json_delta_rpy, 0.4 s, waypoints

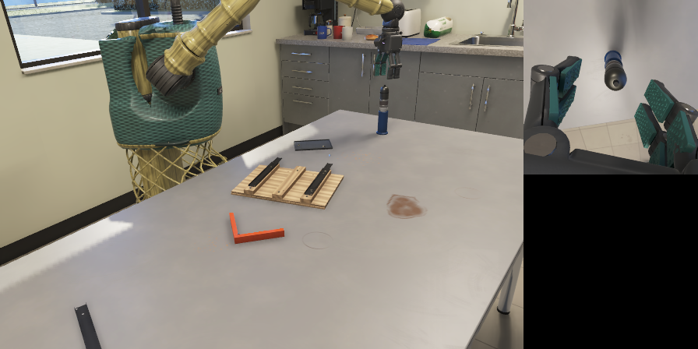R 892 13 1012, -4 -4 -100, -55 83 -1, 73. Base. Camera 776 -1711 1374, -21 88 -42, 98 21 -6

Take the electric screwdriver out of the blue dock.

{"arm": {"position": {"x": 1.1, "y": 9.4, "z": -6.6}, "rotation": {"roll": 1.6, "pitch": -1.7, "yaw": -2.7}, "grip": 0.62}}
